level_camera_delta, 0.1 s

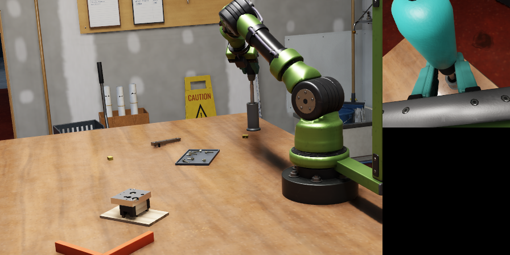R 180 247 1949, 30 64 71, 92 1 -40, 29. Camera 455, -1 22 98, 100 7 0

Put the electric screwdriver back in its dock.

R500523500500500500471
